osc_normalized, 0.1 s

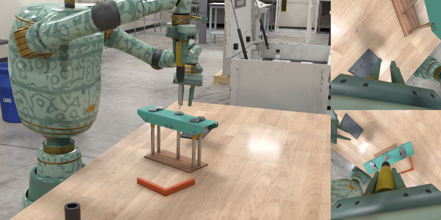R 526 -39 371, 0 1 -100, 82 -58 -1, 34. L 476 194 155, 0 -28 -96, -87 -48 14, 26. Base. Camera 1034 -1606 635, -32 91 -26, 94 34 1

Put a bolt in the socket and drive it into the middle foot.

[0.003, 0.001, 0.001, 0.000, 0.000, 0.000, 0.56, 0.032, 0.115, -0.079, 0.070, 0.018, 0.094, 0.53, 0.000, 0.000, 0.000]
